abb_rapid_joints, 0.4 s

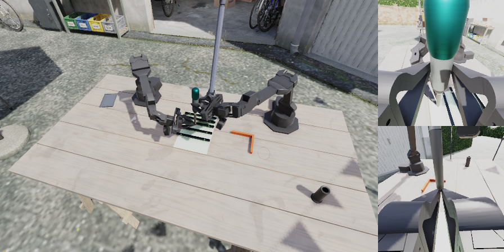R joints 35 30 80 80 65 76, 411 -5 959, -22 93 -29, 97 23 0, 1. L joints 34 27 60 74 73 97, 407 4 1096, -27 -93 -25, -96 28 -1, 29. Camera 1066 196 1683, -64 -22 -73, -29 96 -3
T_ROB_R: MoveAbsJ [34.8,29.7,79.9,79.9,64.9,75.9], vmax, fine, tool0;
T_ROB_R: g_MoveTo 1.2;
T_ROB_L: MoveAbsJ [34.4,26.8,59.9,74.1,73.2,97.3], vmax, fine, tool0;
T_ROB_L: g_MoveTo 29.0;

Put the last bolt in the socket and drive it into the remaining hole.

T_ROB_R: MoveAbsJ [33.9,34.7,71.2,76.9,73.4,78.2], vmax, fine, tool0;
T_ROB_R: g_MoveTo 0.0;
T_ROB_L: MoveAbsJ [33.8,33.5,48.4,74.0,82.1,99.9], vmax, fine, tool0;
T_ROB_L: g_MoveTo 19.0;
